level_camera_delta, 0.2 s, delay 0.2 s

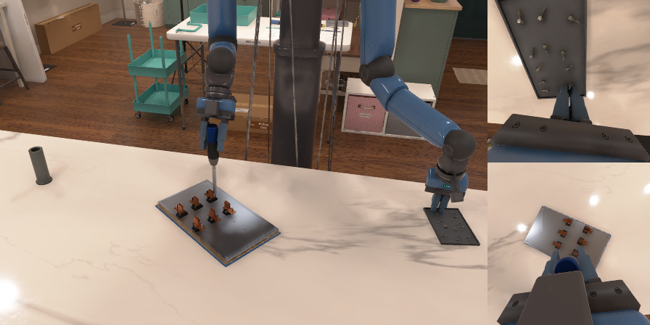R -84 557 1002, -11 86 -50, -97 1 23, 36. L 535 730 962, 6 98 18, -94 0 33, 8. Camera 747, 0 52 85, 100 0 0

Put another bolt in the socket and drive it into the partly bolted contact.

R498499500500500500465 L500501500500500500501
